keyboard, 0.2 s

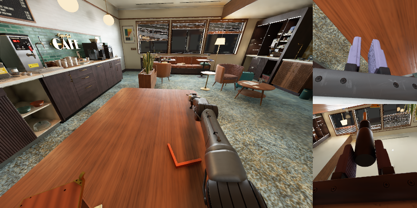R 357 434 943, 19 21 96, -98 0 19, 34. L -562 391 -244, 0 100 0, 70 0 -71, 17. Base. Head -74 29. Camera 503, 0 48 88, 100 0 0

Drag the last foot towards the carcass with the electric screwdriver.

R> f11 w1 x34
